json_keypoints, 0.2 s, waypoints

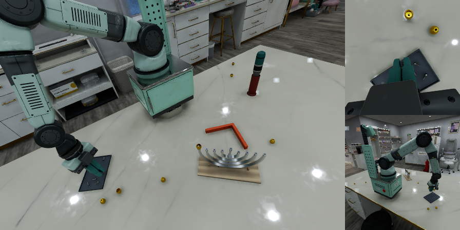R 211 -415 815, 20 16 -97, 61 -79 -1, 6. Camera 637 -253 1330, -67 29 -68, 51 84 -15
{"arm": {"points": [187.1, -434.5, 930.5, 203.0, -404.5, 814.7, 219.1, -425.4, 814.5]}}

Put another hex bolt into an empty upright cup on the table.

{"arm": {"points": [229.4, -413.8, 934.1, 232.5, -396.6, 814.6, 244.6, -419.9, 814.5]}}
